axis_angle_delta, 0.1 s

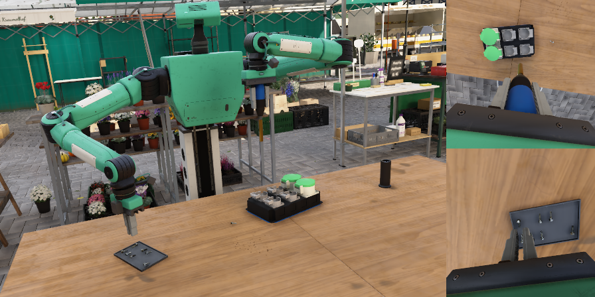R 564 -412 62, 0 4 -100, 88 47 2, 8. L 473 83 391, 1 0 -100, 0 -100 0, 36. Base. Camera 1671 -445 600, -92 29 -27, 32 94 -7

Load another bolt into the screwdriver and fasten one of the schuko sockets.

right position: 0.1 -0.8 -1.2; rotation: -0.95 -0.03 0.30 2.2; gripper: 0.9
left position: -1.0 3.1 -3.9; rotation: 0.75 0.66 0.09 0.3; gripper: 0.0
base: 0.0 0.0 0.0
